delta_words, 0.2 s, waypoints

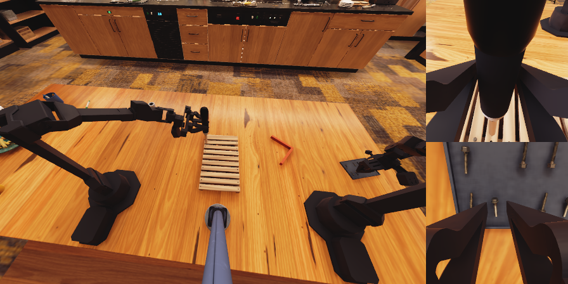R 706 630 286, 0 100 0, 98 0 22, 17. L -30 460 425, 95 32 0, 0 0 -100, 30. Camera 659, 0 81 59, 100 0 0

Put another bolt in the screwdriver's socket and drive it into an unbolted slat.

R down 2 near 1 close 1 L right 0 tipaway 0 close 5
